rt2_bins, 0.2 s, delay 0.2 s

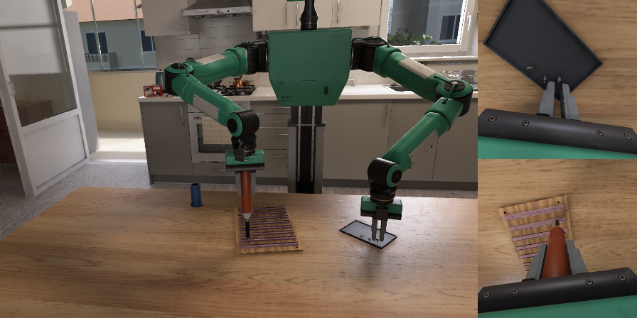R 665 -187 181, -1 0 -100, 20 -98 0, 29. L 626 209 26, 0 0 -100, 14 99 0, 11. Base. Camera 1617 -32 606, -93 -17 -32, -17 99 -4

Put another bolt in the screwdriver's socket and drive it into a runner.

0 128 128 128 128 128 128 255 127 128 123 128 128 128 235 128 128 128
